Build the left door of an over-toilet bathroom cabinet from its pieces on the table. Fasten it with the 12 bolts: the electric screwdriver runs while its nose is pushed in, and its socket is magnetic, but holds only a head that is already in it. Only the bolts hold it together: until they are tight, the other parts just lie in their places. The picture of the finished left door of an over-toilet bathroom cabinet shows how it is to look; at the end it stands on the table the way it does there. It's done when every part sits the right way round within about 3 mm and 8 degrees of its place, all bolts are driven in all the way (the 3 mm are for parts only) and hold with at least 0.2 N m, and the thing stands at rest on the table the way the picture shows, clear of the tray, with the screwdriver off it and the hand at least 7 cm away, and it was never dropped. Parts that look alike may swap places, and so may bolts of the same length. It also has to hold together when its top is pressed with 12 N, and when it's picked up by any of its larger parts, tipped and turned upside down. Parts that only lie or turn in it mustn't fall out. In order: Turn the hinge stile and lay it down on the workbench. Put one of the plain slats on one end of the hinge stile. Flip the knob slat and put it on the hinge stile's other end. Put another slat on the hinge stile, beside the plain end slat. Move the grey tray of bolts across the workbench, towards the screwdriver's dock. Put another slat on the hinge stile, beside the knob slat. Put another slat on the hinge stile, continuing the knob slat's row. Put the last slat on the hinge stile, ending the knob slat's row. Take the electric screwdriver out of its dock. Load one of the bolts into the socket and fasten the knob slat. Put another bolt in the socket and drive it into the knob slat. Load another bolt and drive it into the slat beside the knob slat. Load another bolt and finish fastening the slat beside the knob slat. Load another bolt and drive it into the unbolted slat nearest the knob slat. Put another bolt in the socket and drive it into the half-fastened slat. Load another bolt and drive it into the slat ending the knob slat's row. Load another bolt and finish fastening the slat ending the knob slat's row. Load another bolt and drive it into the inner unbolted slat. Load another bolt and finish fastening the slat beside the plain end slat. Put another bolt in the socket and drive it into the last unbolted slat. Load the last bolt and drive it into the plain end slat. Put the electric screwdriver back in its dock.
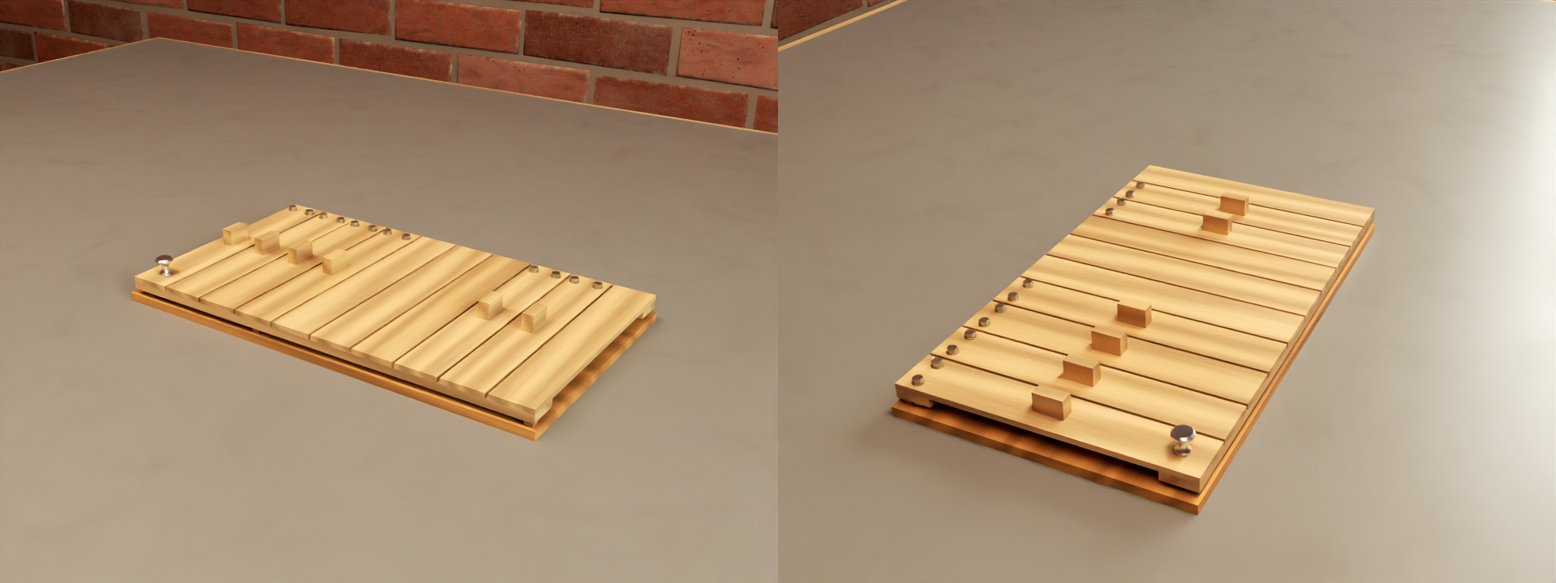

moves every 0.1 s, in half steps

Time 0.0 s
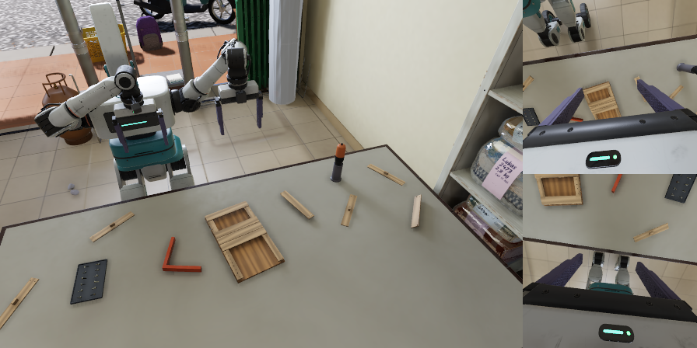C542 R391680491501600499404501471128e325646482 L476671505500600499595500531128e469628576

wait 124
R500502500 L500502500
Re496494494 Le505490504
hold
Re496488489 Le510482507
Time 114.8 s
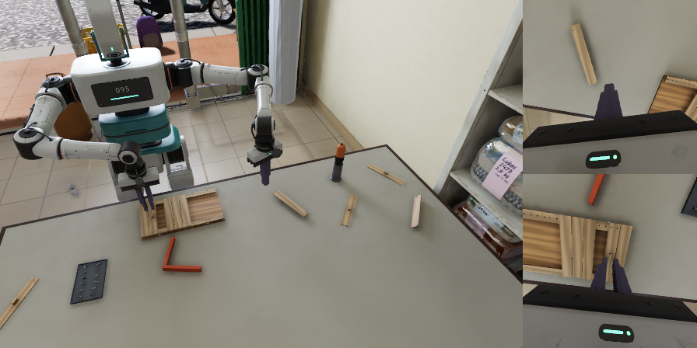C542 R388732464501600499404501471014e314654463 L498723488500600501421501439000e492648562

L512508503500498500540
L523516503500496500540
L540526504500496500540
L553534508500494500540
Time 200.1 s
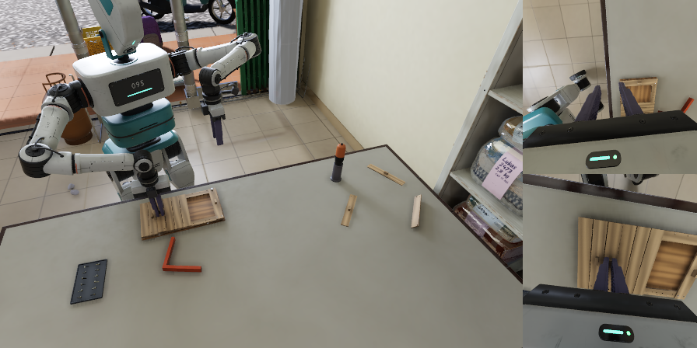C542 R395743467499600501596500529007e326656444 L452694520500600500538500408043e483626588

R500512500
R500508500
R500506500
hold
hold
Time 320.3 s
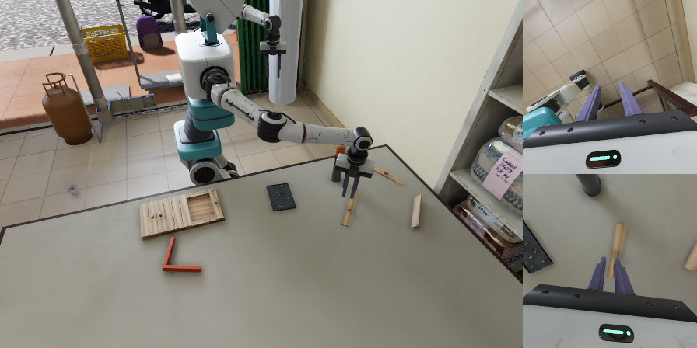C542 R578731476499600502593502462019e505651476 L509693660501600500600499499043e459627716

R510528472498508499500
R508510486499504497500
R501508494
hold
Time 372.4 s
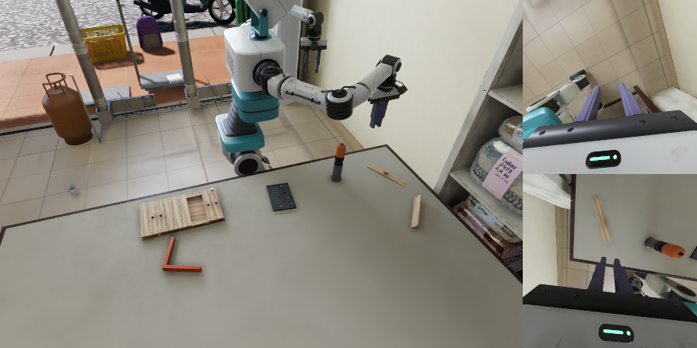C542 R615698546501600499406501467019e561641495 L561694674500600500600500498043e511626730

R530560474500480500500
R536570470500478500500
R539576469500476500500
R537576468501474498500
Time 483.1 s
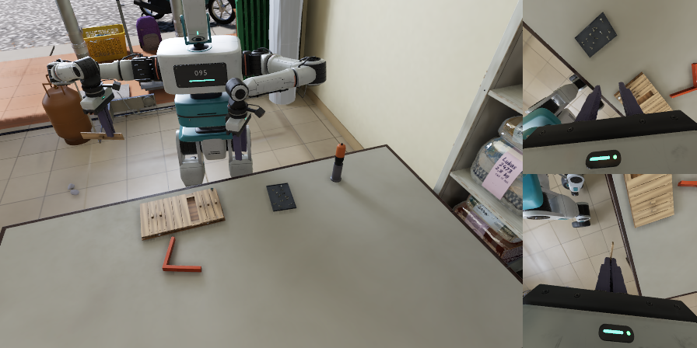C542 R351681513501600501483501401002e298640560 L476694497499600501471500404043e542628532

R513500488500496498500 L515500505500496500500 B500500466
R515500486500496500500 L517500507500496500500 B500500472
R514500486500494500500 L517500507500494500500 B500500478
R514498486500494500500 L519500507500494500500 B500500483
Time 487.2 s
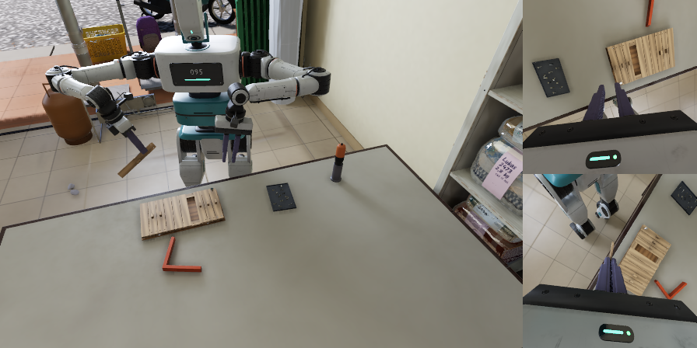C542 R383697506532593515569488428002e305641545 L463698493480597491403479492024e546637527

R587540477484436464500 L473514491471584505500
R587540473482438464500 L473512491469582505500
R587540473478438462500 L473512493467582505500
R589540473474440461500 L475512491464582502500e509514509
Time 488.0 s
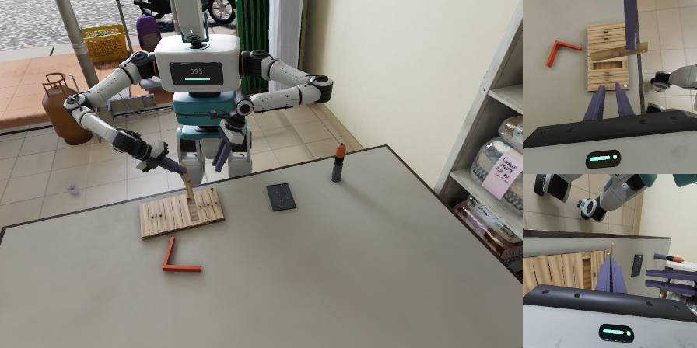C542 R420715495560574529574434515002e324661526 L451704490458588480467506594024e550646531

R537518488484478482500 L473512493452574497500
R521508492491488489500 L472512495450574497500e505510507
R508502497e503502494 L472512495448572495500
L473510493446570493500
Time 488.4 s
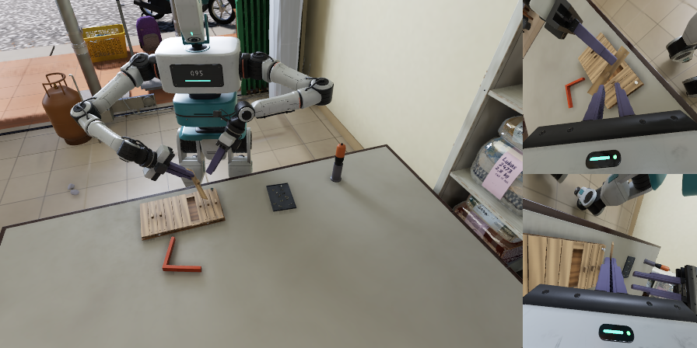C542 R426717494564571531565429529002e327665524 L444707489447581474521542588024e551648532

L473510493444568492500
L475512493448562493500
L479510494452554493500
L484508496462542496500
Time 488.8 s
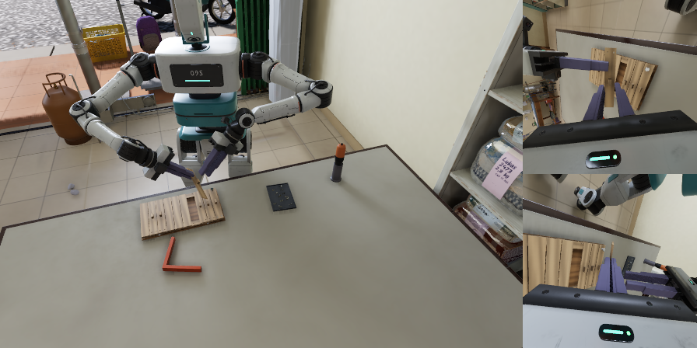C542 R426717494564571530565429528002e327664524 L439710487438573471558567547024e550651532

L490506499476526498500
L496502500486514499500
L498500500
hold
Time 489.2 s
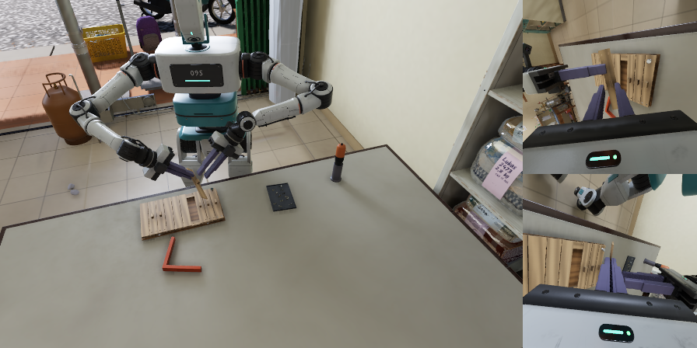C542 R426717494564571530565429528002e327664524 L438711487435570470564571530024e551652532

hold
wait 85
L498502500500500500496
L496506498500498500500
L492512497502496500500
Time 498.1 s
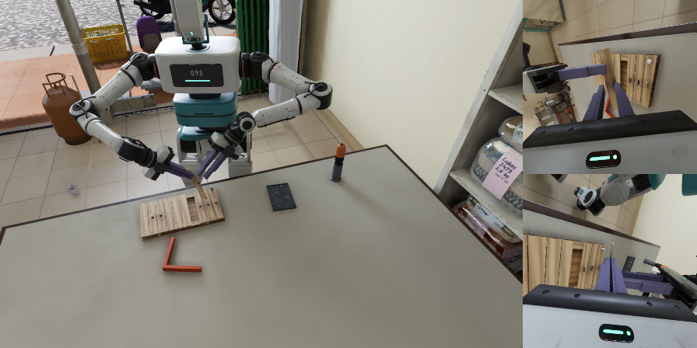C542 R426717494564571530565429528002e327664524 L437711487436570470563571531023e550652532

L486520495506494501506
L482524494506494501500
L483522492504494500500
L484518494502496500500
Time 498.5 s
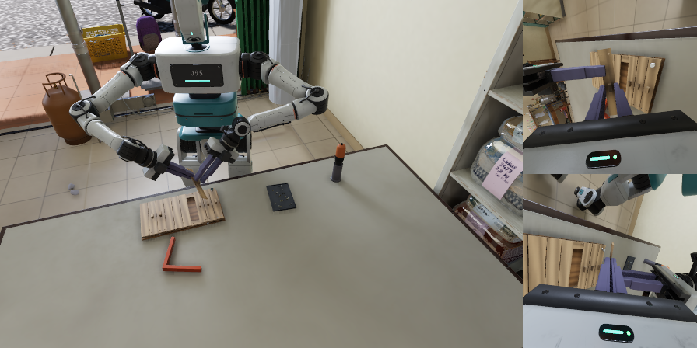C542 R426717494564571530565429528002e327664524 L433716486437571470561570536020e547656529

L488514495502498500500
L492510495
L494508497
hold
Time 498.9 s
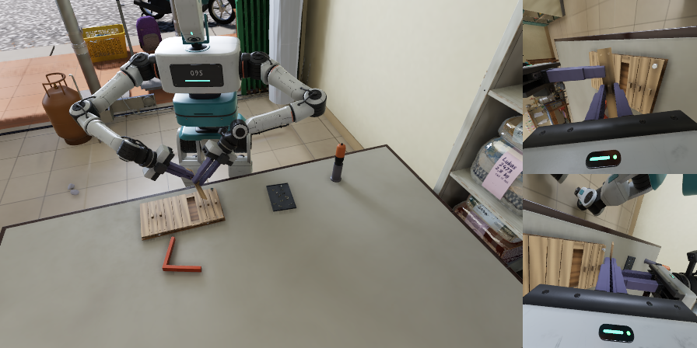C542 R426717494564571530565430528002e327664524 L432718485437571470561570537020e545657527

hold
R502498500 L498502500500500500480
hold
hold
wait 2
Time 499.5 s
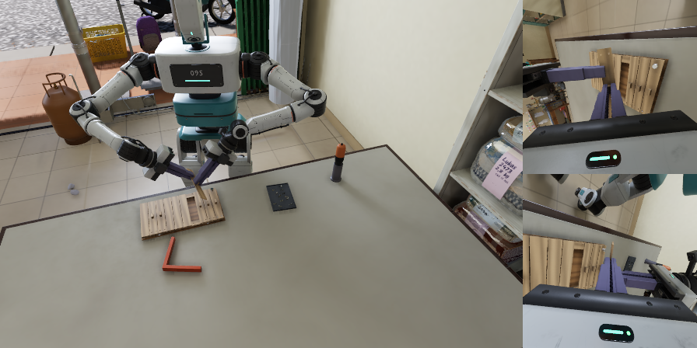C542 R426717494563571530565430528002e327664524 L432718485436571470561570537007e545657527

hold
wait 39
R502498500498500498515
R502498500498500498513
hold
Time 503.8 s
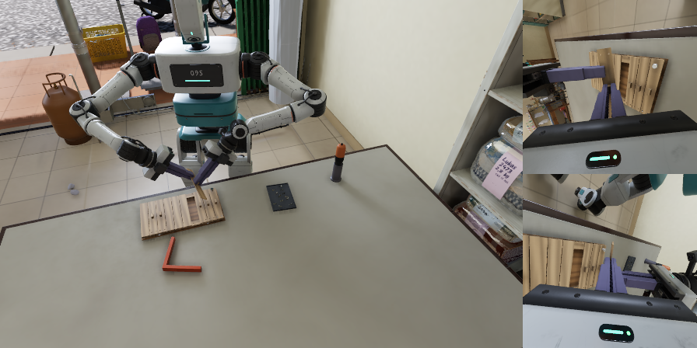C542 R425717494564571530565430528002e327664524 L432718485437571470561570536007e545657527

hold
R500500500500500500500
hold
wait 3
R496496498
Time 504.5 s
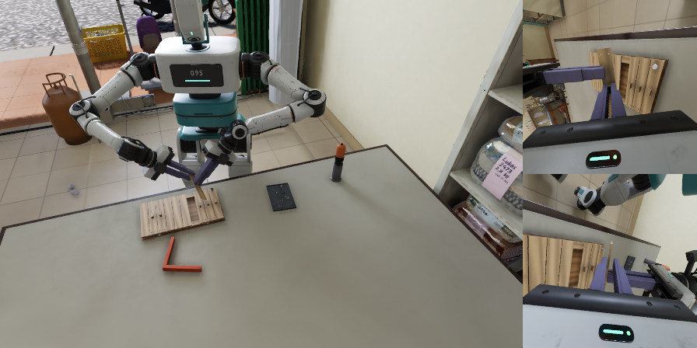C542 R426717494564571530565429528015e327664524 L432719485437571470561570537007e545657527

R492490495
R484482494
R477474494500500502500
R468468499495500510500 L500500500506494501500
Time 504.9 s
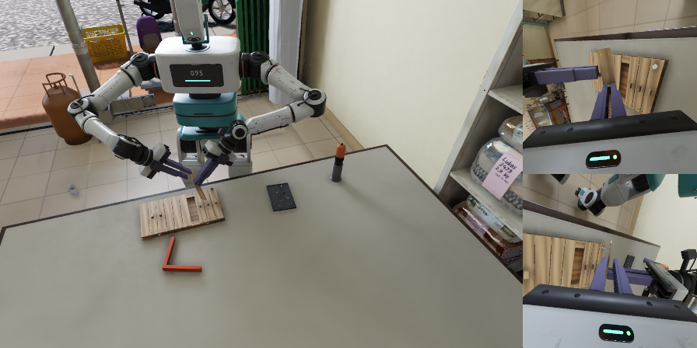C542 R422713492563571530565430528015e325662525 L432718485437571470561570537007e545657527

R461462506492500517500 L500502498512486501500e493496493
R458462520489498525500 L498506498524474502500
R458466534487498533500 L498510496536462502500
R460468542482500540500 L496514496546448501500
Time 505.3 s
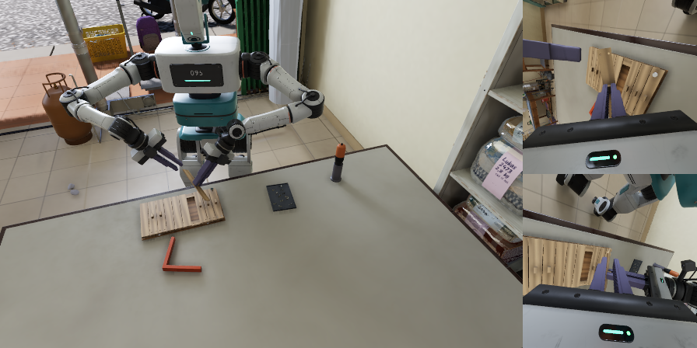C542 R414705497549584524577446534015e321652527 L431720484441576472551562560007e542658525

R459466544482500542500 L494514495552438501500
R457468544482500542500 L494514495552432501500
R458470542482500542500 L497514494550428501500e459504472
R462474538484498539500 L496514496548424499500
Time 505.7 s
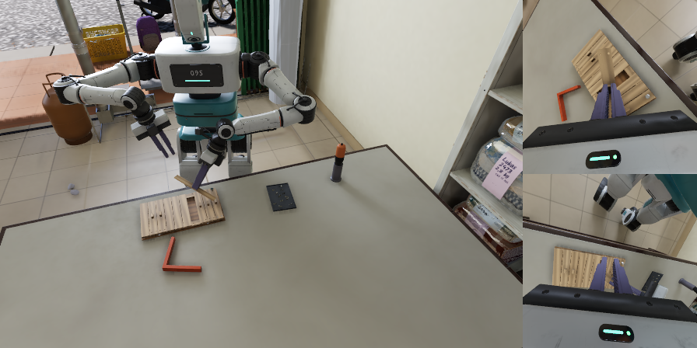C542 R404698506520598509589479539015e321640526 L430723483454586477510530595007e533660519

R469476533489498533500e523452486 L496512496547424497500
R476482524491500525500 L494512495543422496500
R484490515494500516500 L495514493539420494500
R491496507497500508500 L497516494537420494500
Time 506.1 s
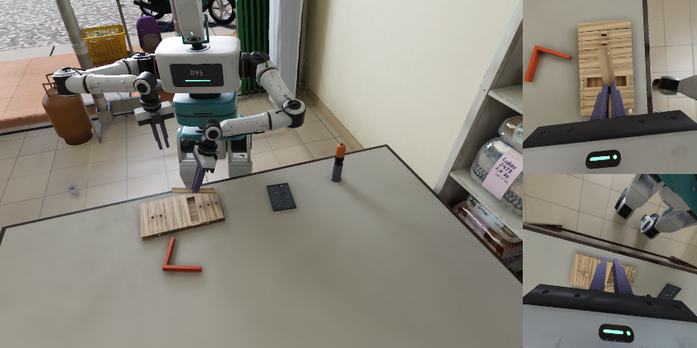C542 R399694512500600501591499541015e324632524 L429726482469594484453499588007e523661513

L497514494533420491500
L497514494529418489500
L496514496525416488500
L496514496521416488500
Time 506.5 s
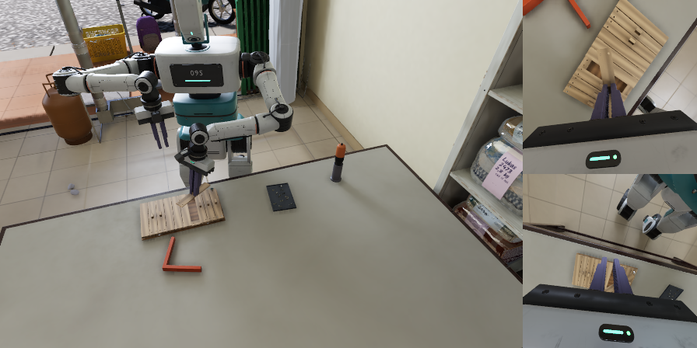C542 R398694512499600501591501540015e325632524 L428729480483598492410488542007e511662510

L496512496520416486500
L495514493516422485500
L491520491511432487500
L491524489507450491500
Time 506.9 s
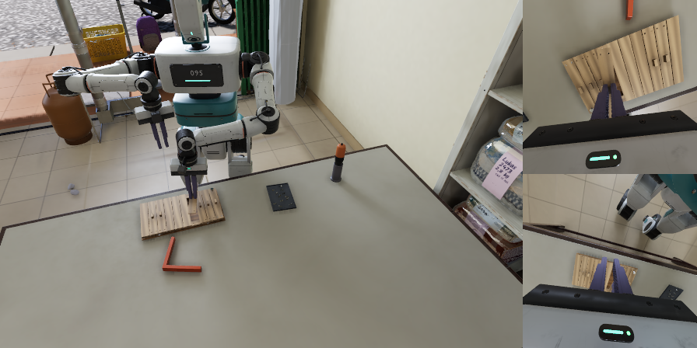C542 R398694512499600501591501540015e325632524 L427732479497600499401497484007e499663508

L491524487505470492500
L491522487502484496500
L491520491
L493514493
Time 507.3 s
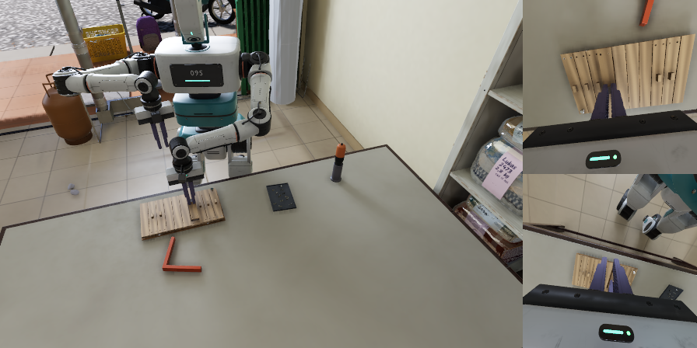C542 R398694512499600501591500540015e325632524 L425737476500600501405501469007e493665508

L496508496
hold
hold
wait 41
L500502500
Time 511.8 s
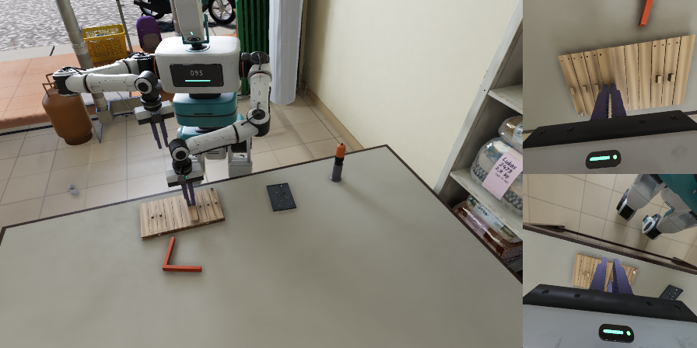C542 R399694512499600501591500540015e325632524 L424738476500600501405500469007e492666508

L500508500
L502516500498500500500
L504520500
L502520500
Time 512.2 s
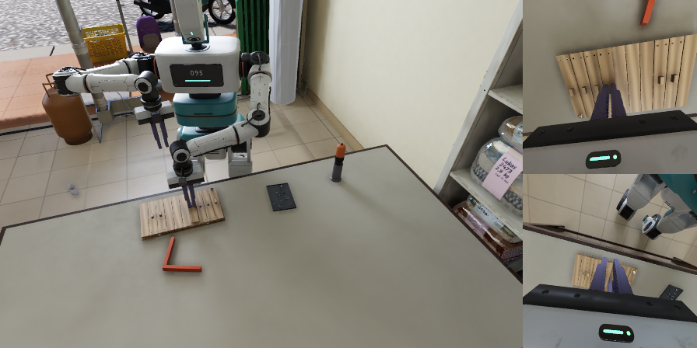C542 R398694512499600501591500540015e325632524 L425741476500600500405500469007e493667509

L500516498
L500512500
hold
L500506500498500500500
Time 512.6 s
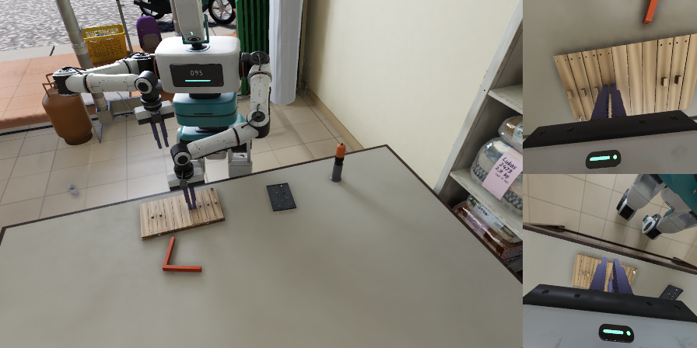C542 R399694512499600501591500540015e325632524 L425744476500600501405500469007e492668509

hold
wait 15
L500502500498500498514
L500502500498500498507
L500502500498500500500
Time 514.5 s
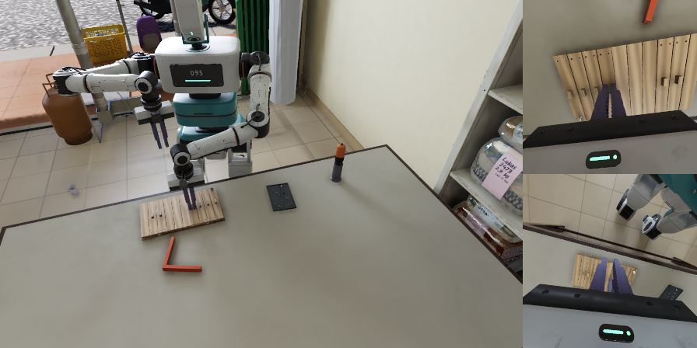C542 R399694512499600501591500540015e325632524 L425744476500600501405501469007e492668509

hold
hold
R500498500 L502500500
hold
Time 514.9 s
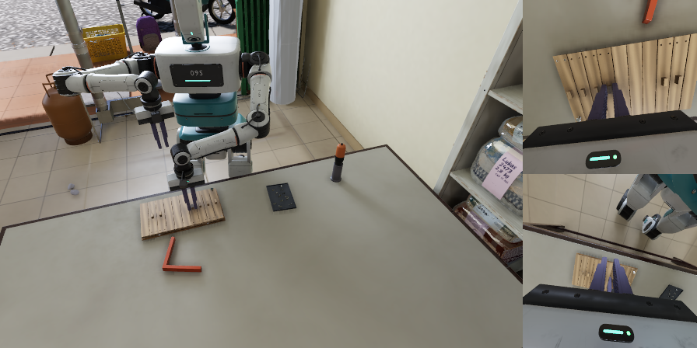C542 R398694512499600501591500540015e325632524 L425744476500600500405500469014e492668509

hold
L500494500
L500484500
L500470500
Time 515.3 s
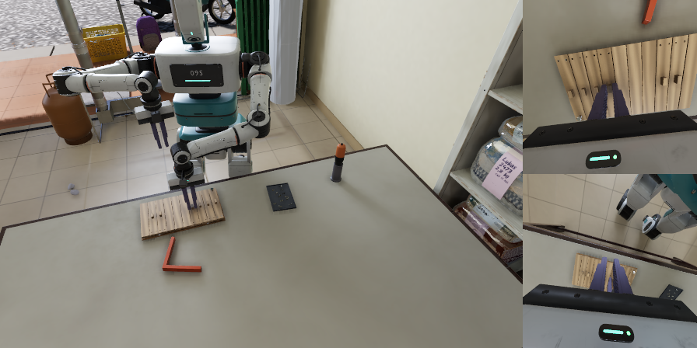C542 R399694512499600501591500540015e325632524 L425742476500600500405500469014e493668509

L500454498
L500450498
L500462500
L500480500
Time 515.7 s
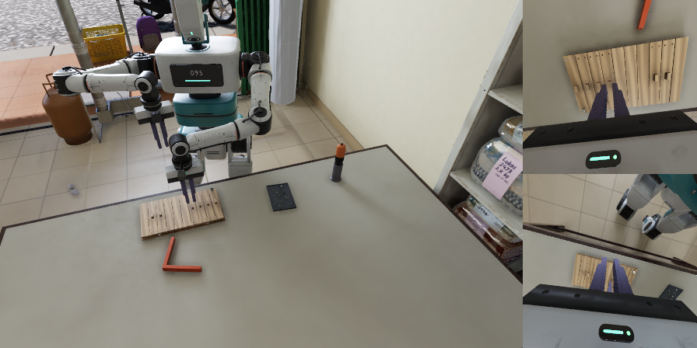C542 R399694512499600501591500540015e325632524 L425733476500600500405500469014e494663508

L500492500
hold
hold
hold
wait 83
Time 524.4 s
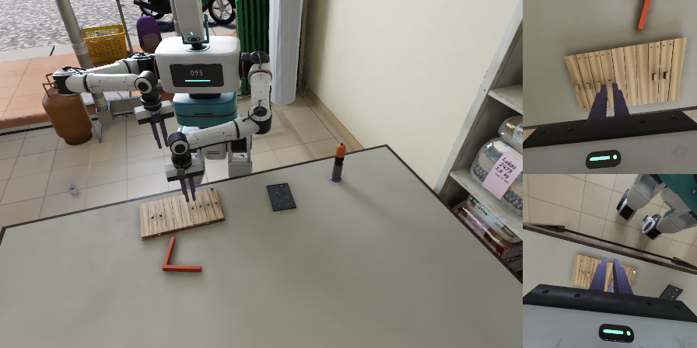C542 R399694512499600501591500540015e325632524 L425732476500600500405500469014e494663507

B500500502
R504500498500498500500 L506500501 B500500507
R510500497500496500500 L512500499500498500500 B500500514
R515500496500496500500 L520500500500494500500 B500500520
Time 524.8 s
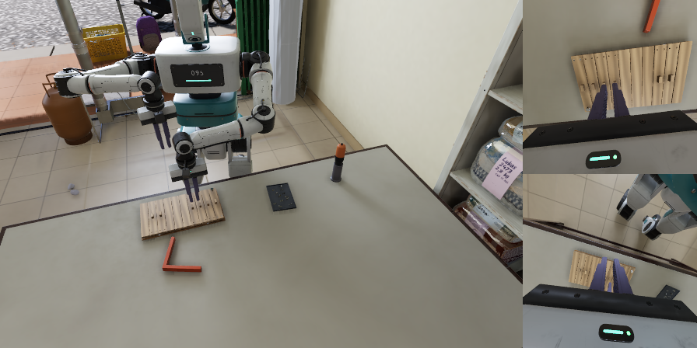C542 R401694511499600501590500544015e327632521 L429732476500600500406500467014e497663509

R517500494500496500500 L524500501500494500500 B500500526
R517500494500494500500 L524500499500494500500 B500500533
R517500495500494500500 L522500500500494500500 B500500539
R517500495500494500500 L522500502500494500500 B500500544
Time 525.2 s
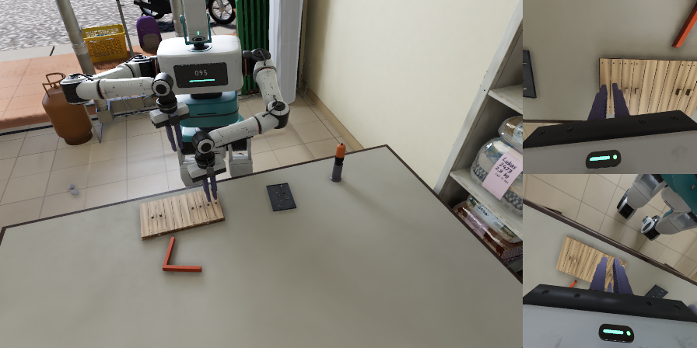C542 R415694507499600501582500558015e339632509 L448732477500600500413500451014e510663517

R517500498500494500500 L522500503 B500500549
R515500498 L522500504500496500500 B500500554
R515500498500496500500 L519500506500494500500 B500500559
R515500501500496500500 L519502507 B500500564
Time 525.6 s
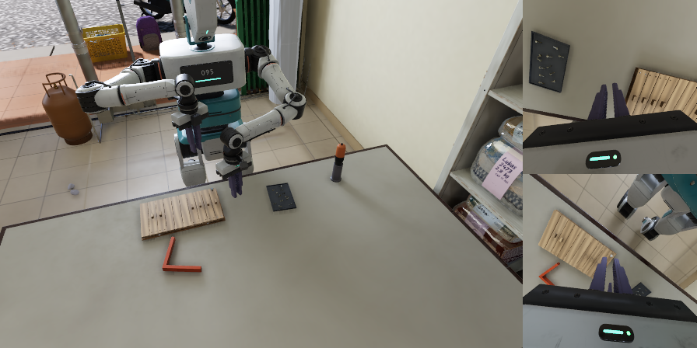C542 R435694505499600501568500573015e358632494 L473732483500600499425500434014e526663532

R514500502500496500500 L517500507502496501500 B500500568
R513500501498496499500 L515500505502496501500 B500500571
R511500501498496499500 L513500505500496500500 B500500574
R509500501500496500500 L512500507 B500500577
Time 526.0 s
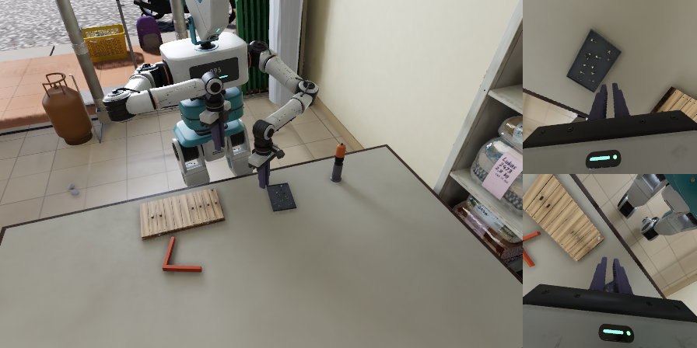C542 R457694509499600500547501588015e385631480 L500732497500600500444500417014e540663556

R509500501 L510500507501498498500 B500500580
R508500503500498500500 L508500506501498498500 B500500581
R506500502 L506500505500498500500 B500500582
R504500501 L504500504500498500500 B500500583
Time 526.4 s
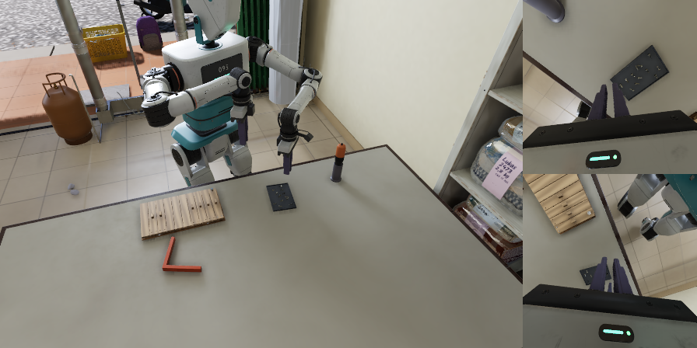C542 R480694519498600500523500597015e417632473 L524732518500600500467500405014e548663586

R503500503500498500500 L503500503 B500500584
R501500502 B500500583
B500500582
R499500498 B500500581
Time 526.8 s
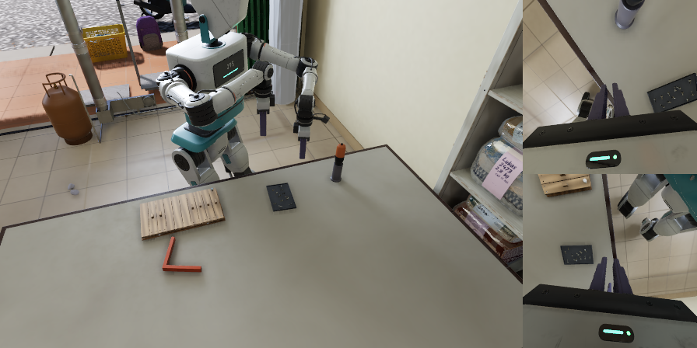C542 R496694532498600500499500600015e450632473 L540732541500600500490500401014e547663616

R496500497 L498500496 B500500579
R497500497499502498500 L498500494 B500500577
R496500495 L495500493500502500500 B500500574
R496500495500502500500 L498500492 B500500571
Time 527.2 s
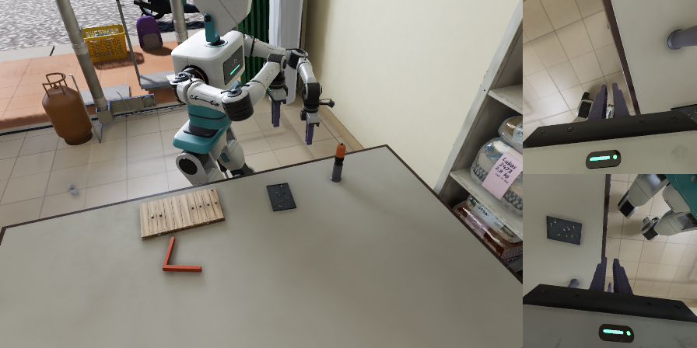C542 R510694550499600499474501597015e477632480 L550732570500600500515500401014e539663642

R496500493500502500500 L498500490500502500500 B500500568
R495500493500504500500 L498500488500504500500 B500500564
R495500491500504500500 L496500486 B500500559
R495500488500504500500 L497500484500504500500 B500500554
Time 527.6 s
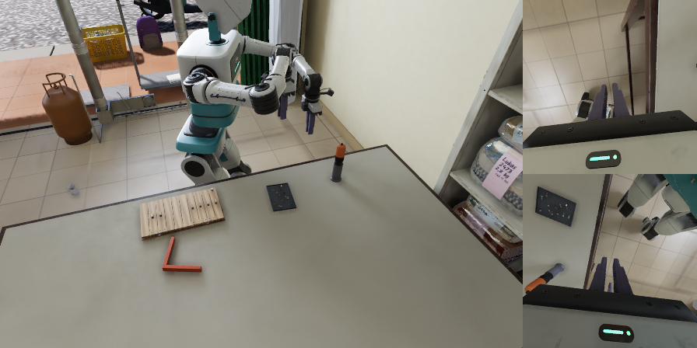C542 R517694563499600499458501591015e498632490 L553732591500600500532500405014e528663660

R496500486500504500500 L500500482500504500500 B500500549
R494500486500504500500 L500500480500504500500 B500500544
R495500486500504500500 L499500480502504500500 B500500538
R495500486500506500500 L500500480502506500500 B500500532
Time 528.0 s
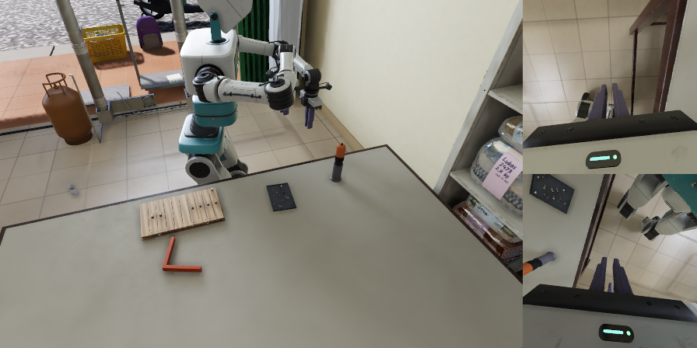C542 R519694571499600499450501587015e511632497 L553732601500600500540500408014e519663668

R496500485500506500500 L501500478500506500500 B500500526
R494500483500504500500 L501500478500506500500 B500500520
R495500483500504500500 L502500476500506500500 B500500514
R495500483500506500500 L500498476500506500500 B500500507
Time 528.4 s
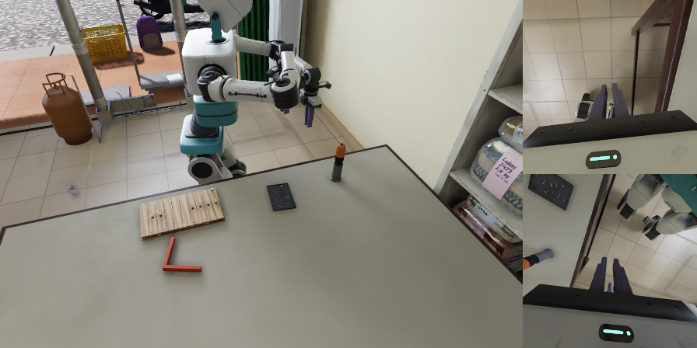C542 R520694573499600499449501586015e515632499 L553732603500600500541501409014e515663669

R495500483500506500500 L500500476500504498500
R495500485500506500500 L500500480500504498500
R498500489 L501500486500504500500
R499500496 L501500494
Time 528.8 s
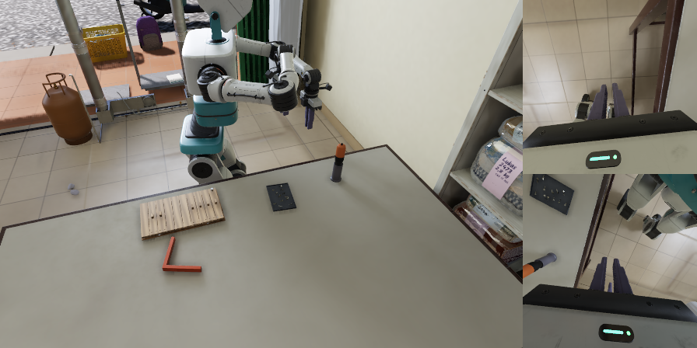C542 R519694570500600499452501587015e514632496 L553732600500600501539501408014e515663665

R498500498 L501500496
hold
hold
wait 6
R503500496500504500540
